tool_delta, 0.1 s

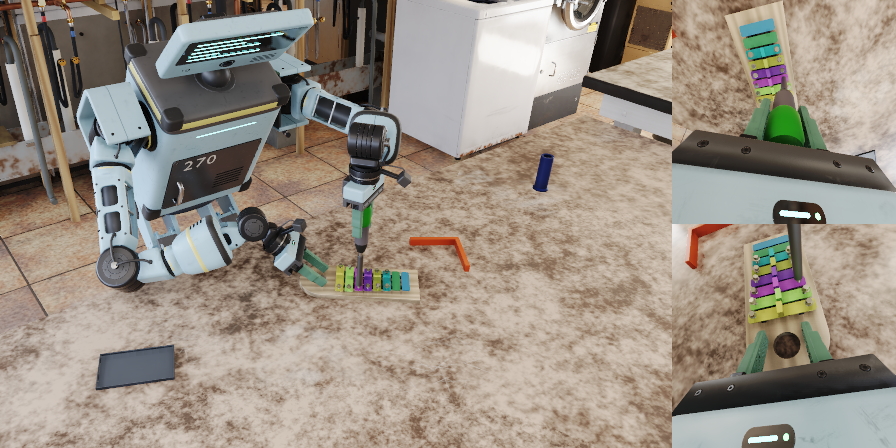R -10 888 1209, 77 63 -4, -5 0 -100, 48. L 77 730 1172, 0 100 -1, -46 -1 -89, 38. Base. Camera 915, 1 53 85, 100 -3 0

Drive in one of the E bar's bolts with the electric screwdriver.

R496500503500499500500 L501501504501499500490 B500500500
